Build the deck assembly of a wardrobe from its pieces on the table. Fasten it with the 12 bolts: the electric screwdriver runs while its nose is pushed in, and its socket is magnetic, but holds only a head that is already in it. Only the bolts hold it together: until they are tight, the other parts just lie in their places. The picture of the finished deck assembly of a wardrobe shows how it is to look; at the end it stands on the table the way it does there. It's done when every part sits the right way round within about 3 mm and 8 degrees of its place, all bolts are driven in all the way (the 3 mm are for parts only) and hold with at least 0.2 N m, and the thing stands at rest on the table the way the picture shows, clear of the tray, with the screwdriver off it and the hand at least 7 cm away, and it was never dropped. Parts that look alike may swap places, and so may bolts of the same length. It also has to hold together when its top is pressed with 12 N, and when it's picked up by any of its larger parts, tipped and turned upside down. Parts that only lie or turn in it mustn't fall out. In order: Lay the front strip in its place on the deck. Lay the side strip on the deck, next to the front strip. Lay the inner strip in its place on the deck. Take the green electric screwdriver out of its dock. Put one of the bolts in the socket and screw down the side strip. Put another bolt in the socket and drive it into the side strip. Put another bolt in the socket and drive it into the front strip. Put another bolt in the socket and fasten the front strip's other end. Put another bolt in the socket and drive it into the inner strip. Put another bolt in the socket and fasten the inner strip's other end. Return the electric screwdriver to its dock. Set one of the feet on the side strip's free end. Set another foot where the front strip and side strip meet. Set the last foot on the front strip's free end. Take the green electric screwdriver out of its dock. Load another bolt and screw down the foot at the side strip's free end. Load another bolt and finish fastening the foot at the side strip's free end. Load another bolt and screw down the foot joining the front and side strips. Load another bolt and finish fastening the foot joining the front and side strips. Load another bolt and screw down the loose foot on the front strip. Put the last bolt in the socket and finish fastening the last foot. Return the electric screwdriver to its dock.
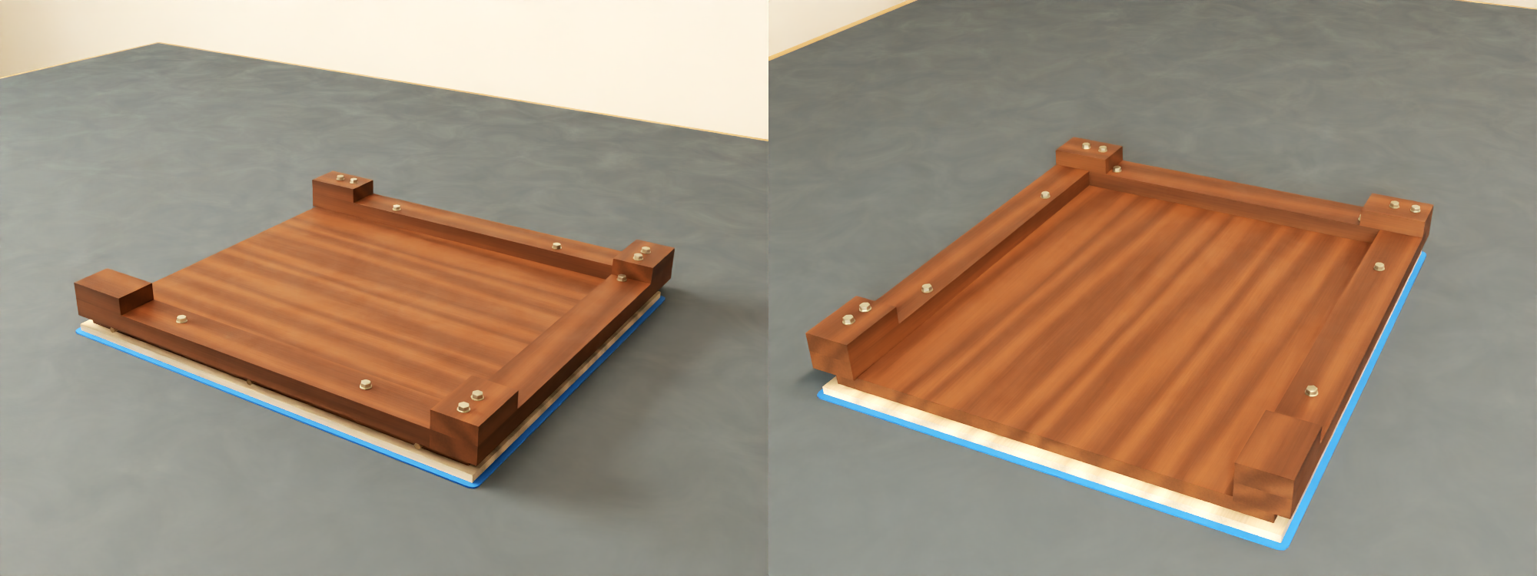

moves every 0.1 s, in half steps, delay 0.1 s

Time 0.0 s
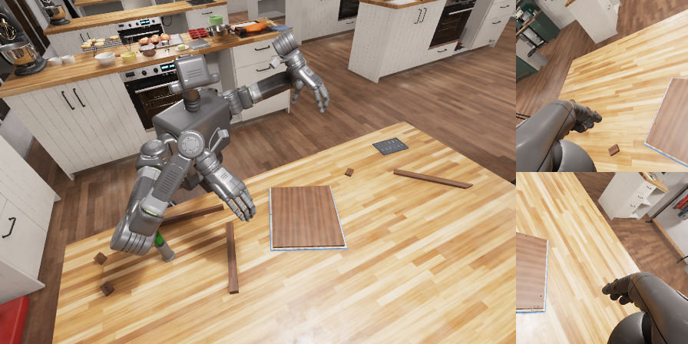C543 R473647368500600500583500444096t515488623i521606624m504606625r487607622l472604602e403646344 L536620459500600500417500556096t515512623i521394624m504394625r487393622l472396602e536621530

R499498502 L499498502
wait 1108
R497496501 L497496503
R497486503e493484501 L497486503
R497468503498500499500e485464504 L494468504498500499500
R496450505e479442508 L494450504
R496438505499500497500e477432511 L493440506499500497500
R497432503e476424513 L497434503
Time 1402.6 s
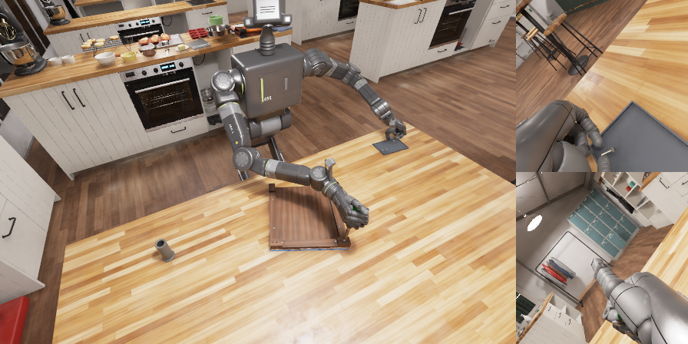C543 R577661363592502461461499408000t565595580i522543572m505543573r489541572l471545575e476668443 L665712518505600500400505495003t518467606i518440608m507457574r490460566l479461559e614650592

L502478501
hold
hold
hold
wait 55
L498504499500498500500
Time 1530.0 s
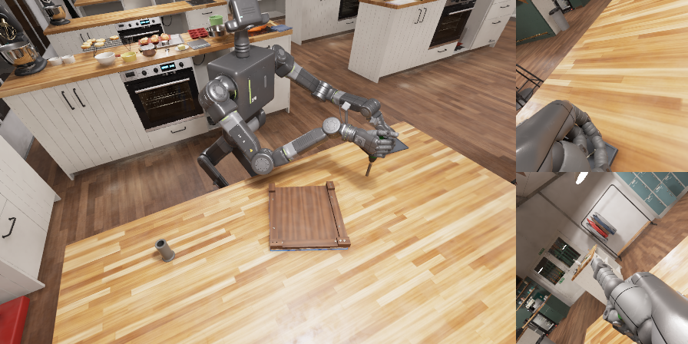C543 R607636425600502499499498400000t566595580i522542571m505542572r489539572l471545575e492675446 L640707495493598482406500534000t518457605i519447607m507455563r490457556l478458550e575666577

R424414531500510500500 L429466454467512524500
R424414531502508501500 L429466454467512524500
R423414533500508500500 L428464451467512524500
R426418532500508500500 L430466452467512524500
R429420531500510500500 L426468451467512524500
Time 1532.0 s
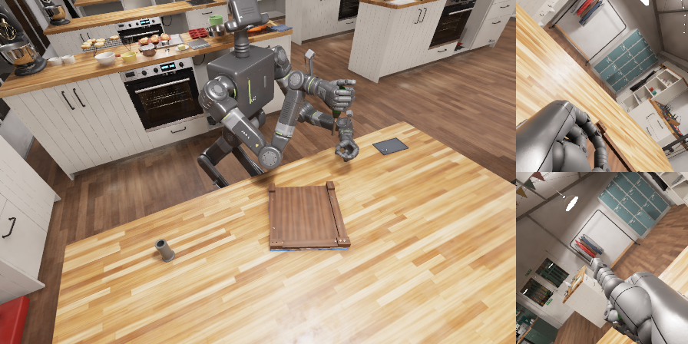C543 R574600438599502484484499401000t566595580i522542571m505542572r489539571l471545575e500667445 L570675447424504435434495575000t518457605i519447607m507455563r490457556l478458550e549688561

L446478464477508516500
L461484475483506512500
L472488485487504509500
R497496501 L484492492
hold
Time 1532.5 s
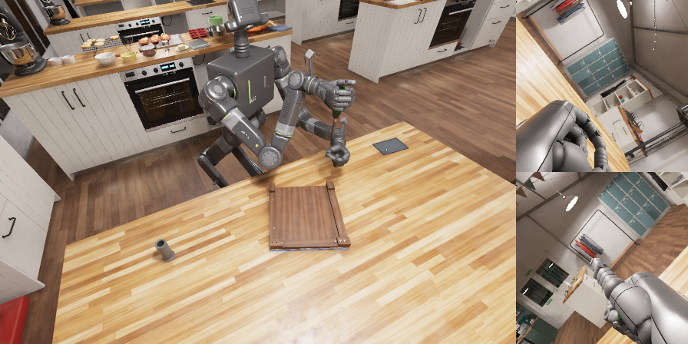C543 R574600438599502484484499401000t566595580i522542571m505542572r489539571l471545575e500667445 L558670439421483440439501580000t518457605i519447607m507455563r490457556l478458550e542690553

hold
hold
hold
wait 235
L499498502e507498503
L507502508502500496500t501498499i501503498m500500502r500501501l501501501e524494515
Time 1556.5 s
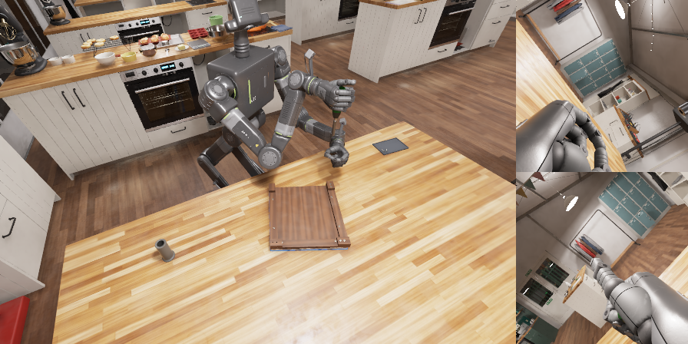C543 R574600438599502484484499401000t566595580i522542571m505542572r489539571l471545575e500667445 L557669439421482441440501580000t518457605i519447607m507455563r490457556l478458550e541690552

L521506516507500490500t500504500i500498499m500502506r500504504l501502505e542488528
L539510531513498482500t500508501i499493500m500500507r500502508l500501506
L555512543518496475500t500508502m500501509r500501505l500502507
L567516551522496471500t500506501i499495501m500502504r500500503
L574520554526496468500m500501504r500500502l501501503
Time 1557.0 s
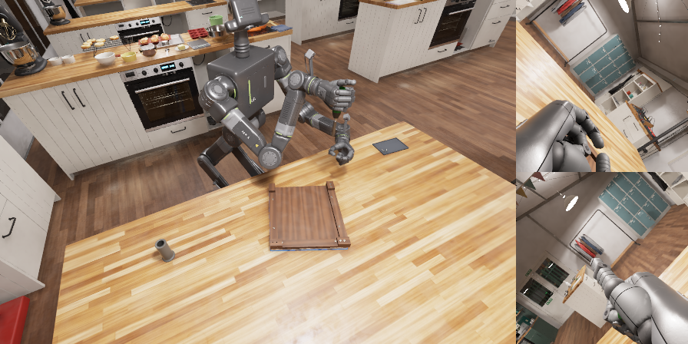C543 R574600438599502484484499401000t566595580i522542571m505542572r489539571l471545575e500667445 L565672445421497439439502579001t518465606i518441607m507456572r490459563l478461557e550687559

L577520553525498465500
L577522553525498465500r500500502
L575522552525496465500r500500502
L572524553527496466500
L571524552527496466500
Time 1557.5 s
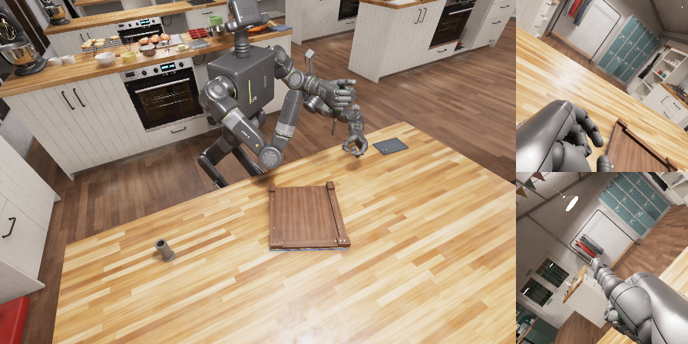C543 R575600438599502484484499401000t566595580i522542571m505542572r489539571l471545575e500667445 L584680457427531439437503578003t518466606i518440608m507457574r490460566l479461559e563679570

L571524552527498466500
L570522548525498465500
L574522549525496465500
L572522549525496465500
L572522549525496465500
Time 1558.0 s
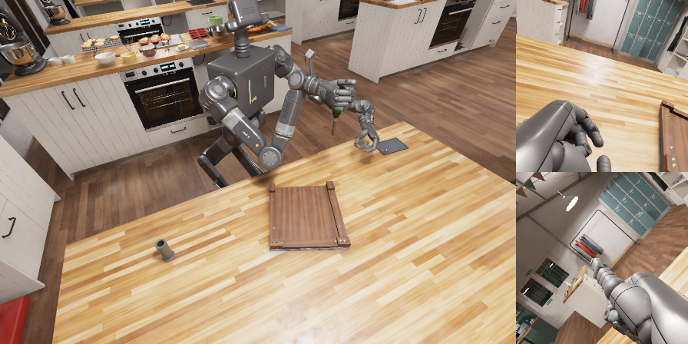C543 R575600439599502484484499401000t566595580i522542571m505542572r489539571l471545575e500667445 L603687469442562447436505577003t518466606i518440608m507457574r490460566l479461559e572670577

L572522549527496466500
L570522550527496466500
L568524549527496466500
L569524547525496465500
L569524547525496465500
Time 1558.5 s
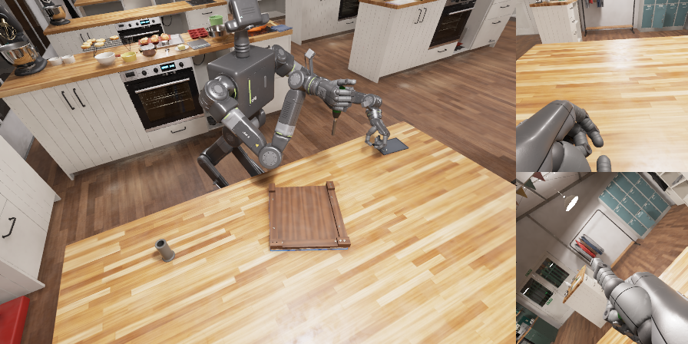C543 R575600439599502484484499401000t566595580i522542571m505542572r489539571l471545575e500667445 L621694482464585462435507576003t518466606i518440608m507457574r490460566l479461559e577663581

L570524548525496465500
L568526549527496466500
L568526549527496466500
L567524546525498465500
L565522541524498467500
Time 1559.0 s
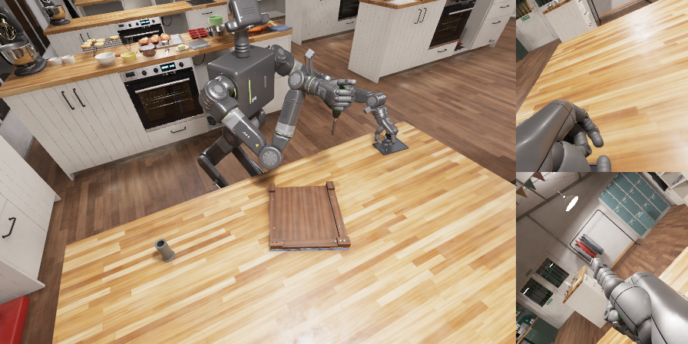C543 R575600439599502484484499401000t566595580i522542571m505542572r489539571l471545575e500667445 L639701494491598480435509576003t518466606i518440608m507457574r490460566l479461559e580659582

L550516530519498473500
L533510519513498482500
L515506511
L505500504
hold
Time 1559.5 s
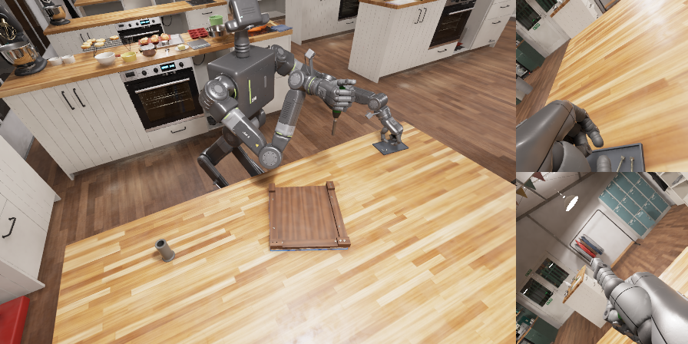C543 R575600439599502484484499401000t566595580i522542571m505542572r489539571l471545575e500667445 L650705500507599492436511576003t518466606i518440608m507457574r490460566l479461559e581658581

hold
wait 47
L497502501501498498500
L499510502
L497526501501496498500
L497538501
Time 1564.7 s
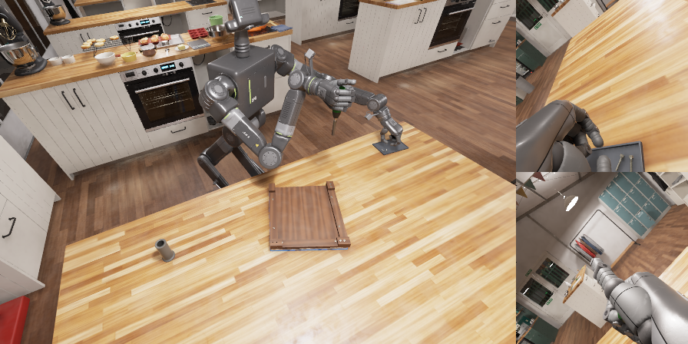C543 R575600439599502484484499401000t566595580i522542571m505542572r489539571l471545575e500667445 L650707500507599492435511575003t518466606i518440608m507457574r490460566l479461559e580658581

L496540500500496500500
L498532499
L496520498
L497512501
L497504501
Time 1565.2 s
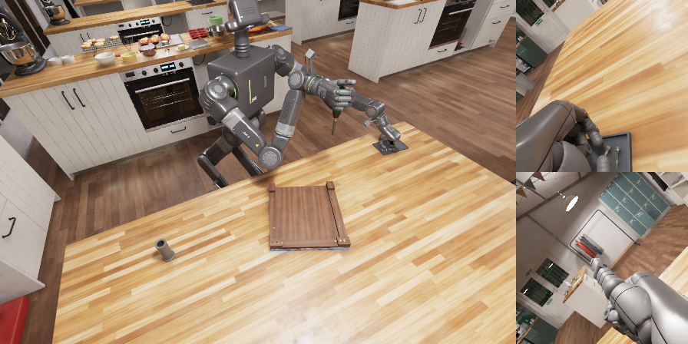C543 R575600439599502484484499401000t566595580i522542571m505542572r489539571l471545575e500667445 L650715500507599492434511574003t518466606i518440608m507457574r490460566l479461559e579661579

hold
hold
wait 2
Le494508495
hold
L498498499
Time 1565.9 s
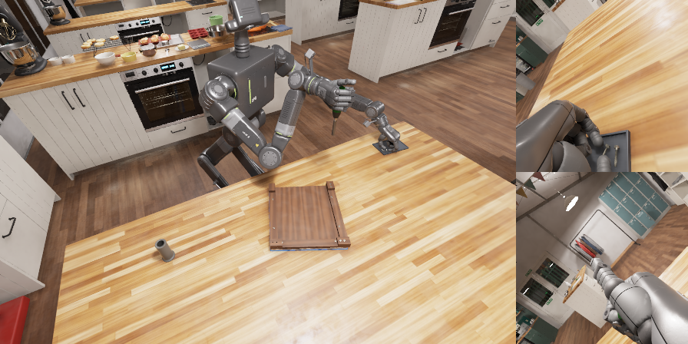C543 R575600439599502484484499401000t566595580i522542571m505542572r489539571l471545575e500667445 L650715500508599492434511574003t518466606i518440608m507457574r490460566l479461559e578662579

L498500499
L498502499
L498502499
L498504499
Lt500498501i500502500
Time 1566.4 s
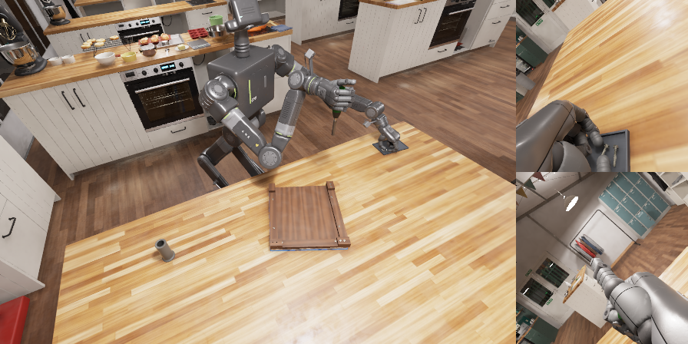C543 R574600439599502484484499401000t566595580i522542571m505542572r489539571l471545575e500667445 L650716500508599492434511574003t518466606i518440608m507457574r490460566l479461559e578663578

Lt500499500i500502499
Lt501496499i501504498m500500498r500500497l500499498
Lt500495498i501506497m500500497l501500497
Lt501495498m500500497r500500497l501500497
Li501504498m500500497r500500497l501500497
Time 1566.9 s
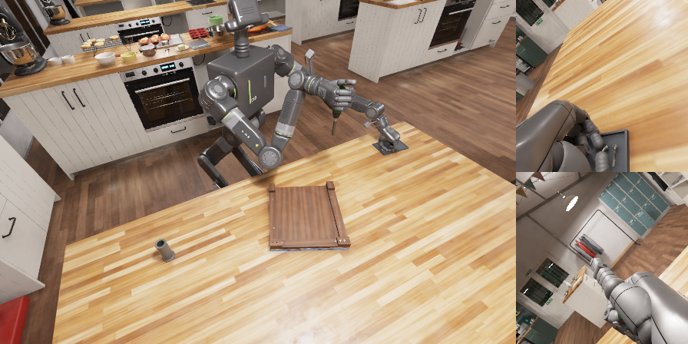C543 R575600439599502484484499401000t566595580i522542571m505542572r489539571l471545575e500667445 L650717500508599492434511574000t518461604i519444606m507457572r490460564l479461557e578663578

Lt500497499i500503499m500500497r500500497
L496502500m500500497l500500498
L497502501i500503500m500500497r500500497l500500498
Lt500498500m500500497l500500498
Lm500500497r500499497l500499498
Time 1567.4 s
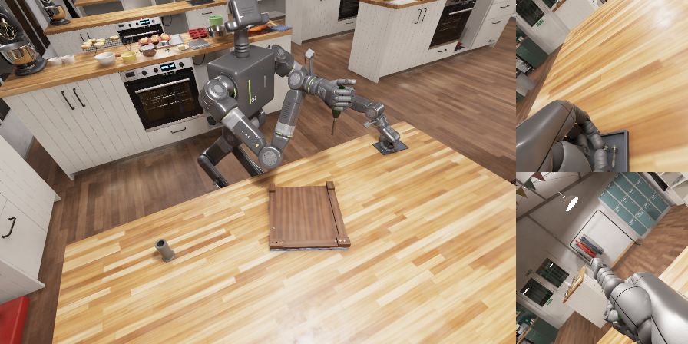C543 R574600439599502484484499401000t566595580i522542571m505542572r489539571l471545575e500667445 L650716500508599492434511574000t518460604i519446606m507457567r490460560l479461554e578663578

Lt500497499i500504498m500500497l500499498
L497504501t500496499i501505498m500499498
Lm500499498r499499499l500499499
Lm500499499
Lm500499499l500499499
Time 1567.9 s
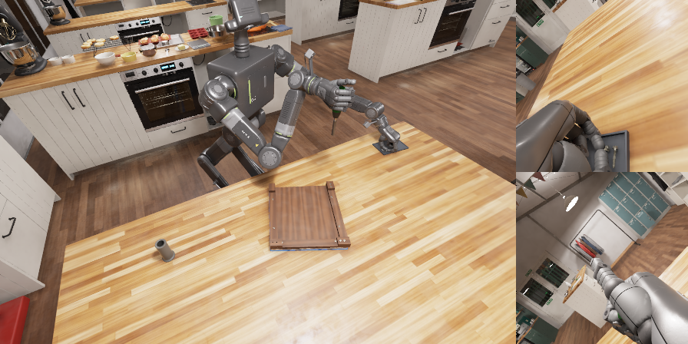C543 R574600439599502484484499401000t566595580i522542571m505542572r489539571l471545575e500667445 L650716500508599492434512574000t518460604i519446606m507456563r490459557l479459551e578663578

Lr500499499
L495502502
Lr500499499
hold
hold
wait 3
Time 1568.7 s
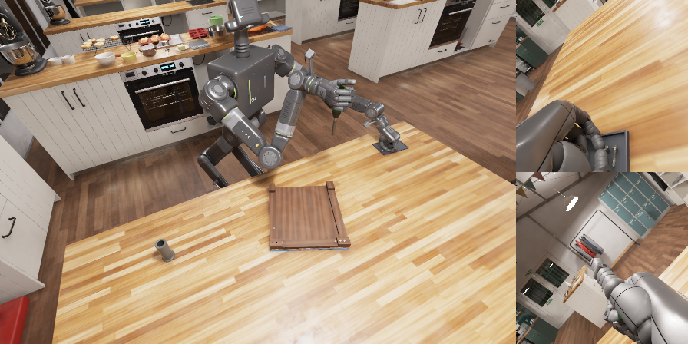C543 R575600439599502484484499401000t566595580i522542571m505542572r489539571l471545575e500667445 L650716500508599492434511574000t518459605i519446607m507455563r490457556l478458551e577663578

L497504501e479532479
L497502501
L497500501
L497492501t501496498
L497480501
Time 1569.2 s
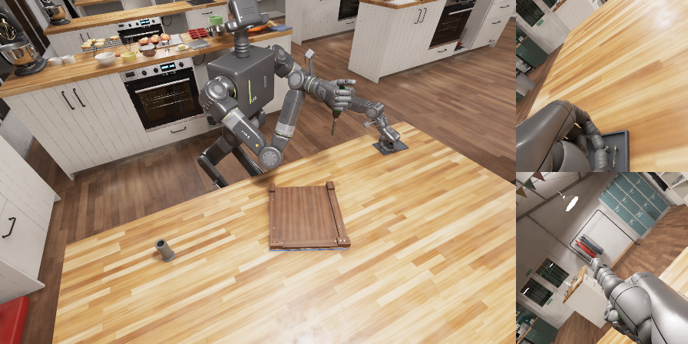C543 R574600439599502484484499401000t566595580i522542571m505542572r489539571l471545575e500667445 L650716500508599492434511574000t518459605i519446607m507455563r490457556l478458551e575667576

L498466499t501495498
L498460499
L498466499
L498478499i501505497
L498490499
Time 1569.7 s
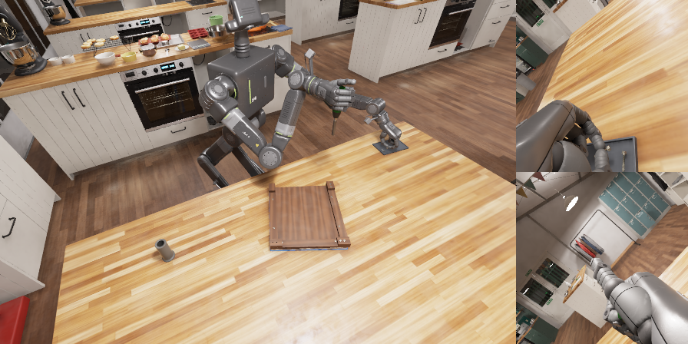C543 R575600439599502484484499401000t566595580i522542571m505542572r489539571l471545575e500667445 L650710500508599492434511574000t518459605i519446607m507455563r490457556l478458551e576665577

hold
hold
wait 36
R502498496 L496492498
R508498493 L493486497499500502500
R514498489500502500500 L488480492496500505500
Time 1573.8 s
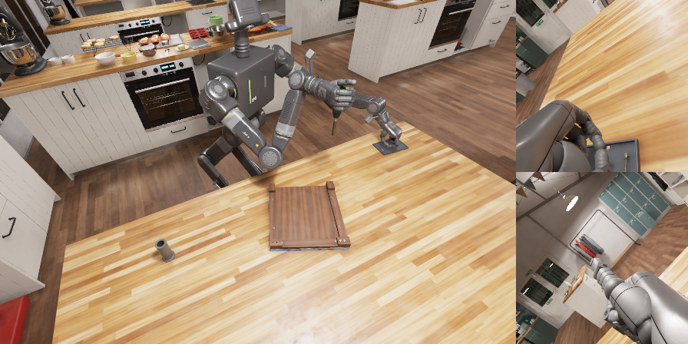C543 R575600438599502484484499401000t566595580i522542571m505542572r489539571l471545575e500667445 L650709500507599492434511574000t518459605i519446607m507455563r490457556l478458551e576665577

R519496487 L480474486493502510500
R521498488497502501500 L469470477488502517500
R521498488497502501500 L460466468486504522500
R518502489 L448466461483506527500t501495497
R516500490500502500500 L439466455481508531500
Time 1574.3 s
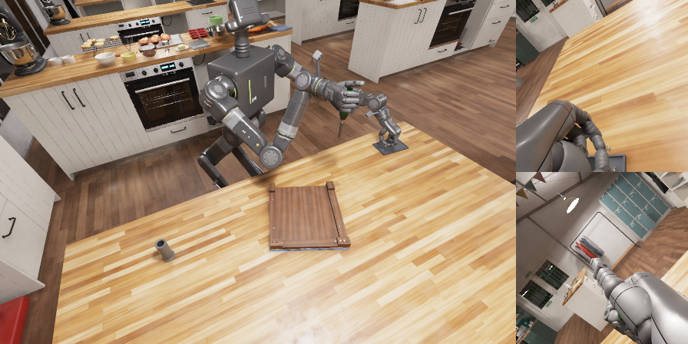C543 R581600435598502482482497402000t566595580i522542571m505542572r489539571l471545575e501666445 L643703495495599484434509574000t518459605i519446607m507455563r490457556l478458551e577665577

R510500492 L434470452478506534500
Re501494494 L433472449477506536500
L435472450477506536500
L437472451478508534500
L435472450478508534500
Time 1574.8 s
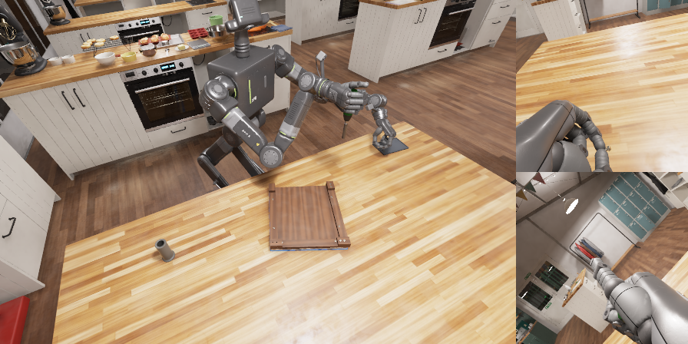C543 R583600434598501482482497402000t566595580i522542571m505542572r489539571l471545575e501665444 L627696483468589468436504577000t518459605i519446607m507455563r490457556l478458551e575666573

L435472450478506534500
L433472449478506534500
L432474451478506534500
L433474449477508536500
L431474449477508536500
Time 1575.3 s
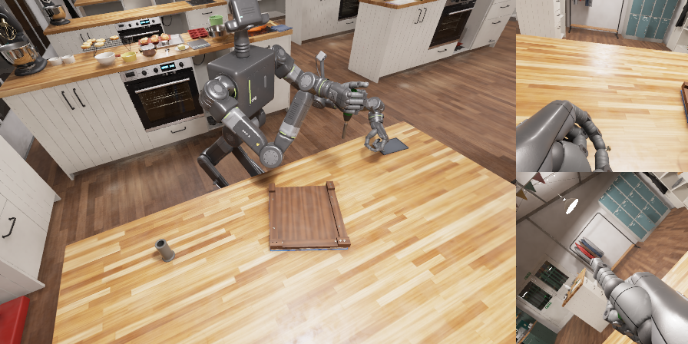C543 R583600434598501482482497402000t566595580i522542571m505542572r489539571l471545575e501665444 L611690471443569456440501580000t518459605i519446607m507455563r490457556l478458551e572670567

L432474447478508534500
L433474449478506534500
L433474449478506534500
L433476449478506534500
L433476449478506534500i501505498
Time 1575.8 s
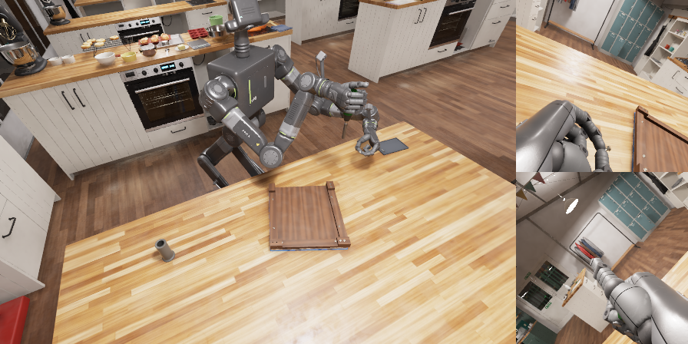C543 R583601434598501482482497402000t566595580i522542571m505542572r489539571l471545575e501665444 L595683458424542450445499583000t518459605i519446607m507455563r490457556l478458551e566675559

L433476449478506534500
L432476451478506534500
L430476450478508534500
L431476449478508534500
L433476449479506532500
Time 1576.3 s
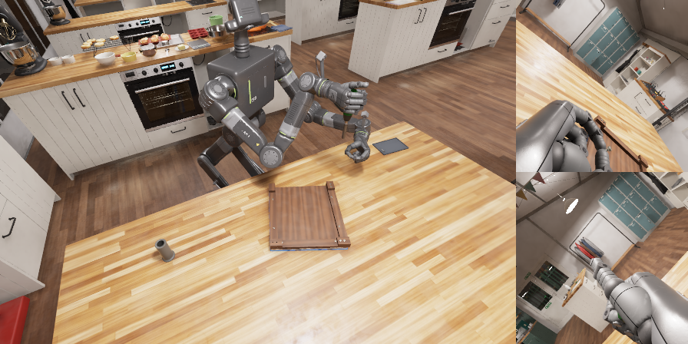C543 R583600434598501482482497402000t566595580i522542571m505542572r489539571l471545575e501665444 L579676446414509450450500586000t519459605i520447607m507455563r490457556l478458551e556680549

L441480455482504529500
L449482461485504524500e472504470
L462486472489504519500
L473490481492502512500e495498491
L486494492495500506500
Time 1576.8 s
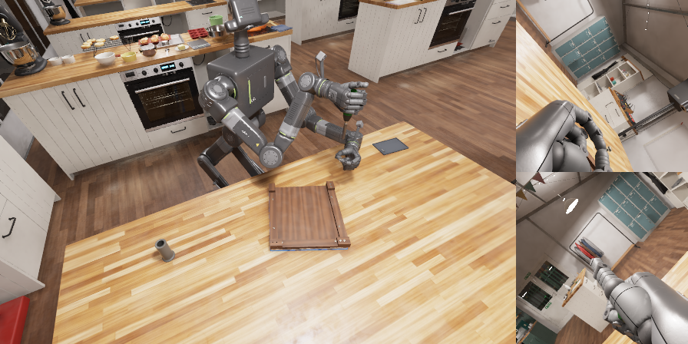C543 R583600434598501482482498402000t566595580i522542571m505542572r489539571l471545575e501665444 L567672437413484454453501588000t519459605i520447607m507455563r490457556l478458551e548682540

L493496497
L497496501499500502500
Lt501494497
hold
hold
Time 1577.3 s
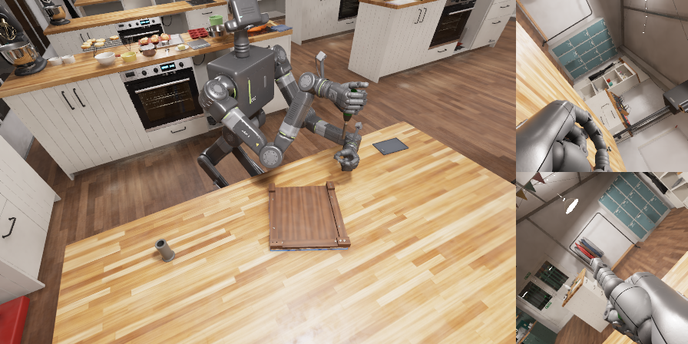C543 R583601434598501482482498402000t566595580i522542571m505542572r489539571l471545575e501665444 L566671436413482454453501588000t519459605i520447607m507455563r490457556l478458551e547682540

hold
Li500505497
hold
hold
hold
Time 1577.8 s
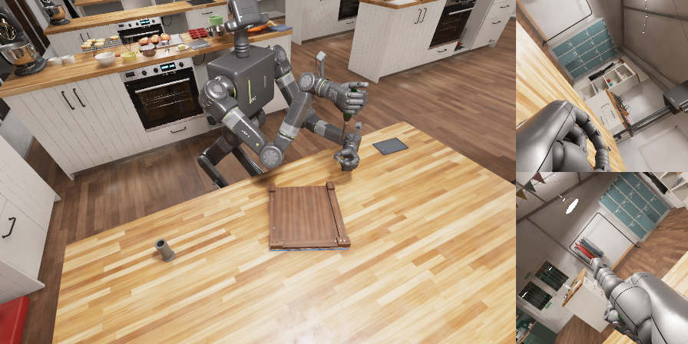C543 R583601434598501482482498402000t566595580i522542571m505542572r489539571l471545575e501665444 L566671436413482454453501588000t518459605i519447607m507455563r490457556l478458551e547682540

hold
hold
hold
hold
hold
hold
hold
hold
hold
hold
hold
hold
hold
hold
hold
hold
hold
hold
hold
Lt500494496
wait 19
R499502502500506500500
R500508500500512500500
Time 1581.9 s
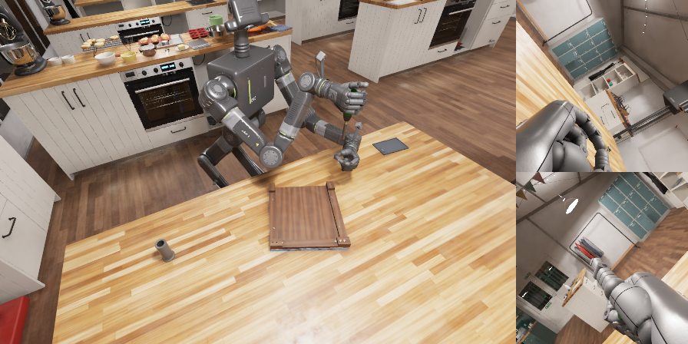C543 R583601434598501482482498402000t566595580i522542571m505542572r489539571l471545575e501665444 L566671436413482454453501588000t518459605i519447607m507455563r490457556l478458551e547682540

R499520497499520502500
R494528493499528502500e505500504
R490536489499536502500e504494495
R489536486500540500500e508490497
R490536484502542501500e512486499
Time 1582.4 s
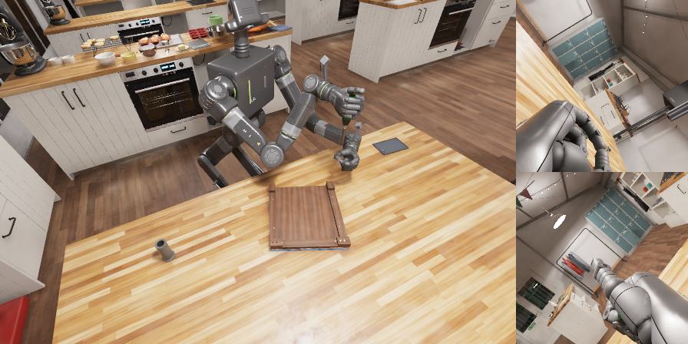C543 R582606432593501465465497407000t566595580i522542571m505542572r489539571l471545575e502666446 L566671436413482454453501588000t518459605i519447607m507455563r490457556l478458551e547683540

R491536485502540501500e514482498
R491536485502540501500e515476491
R491538485499536502500e512478492
R492538488499530502500
R495538491502522501500e504500506
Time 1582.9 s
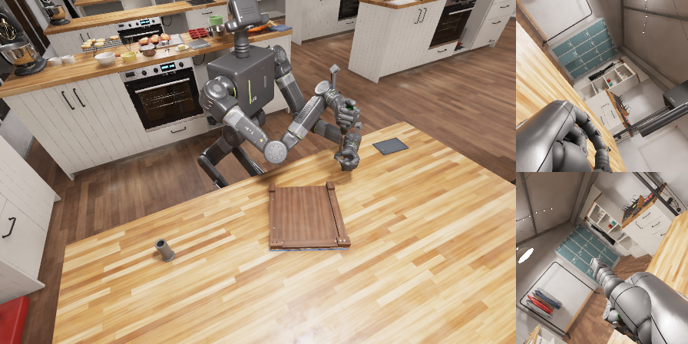C543 R579616427577501436436497423000t566595580i522542571m505542572r489539571l471545575e505661444 L566671436413482454453501588000t518459605i519447607m507455563r490457556l478458551e547682540

R497530497
R497520501502504501500
R497510501
hold
hold
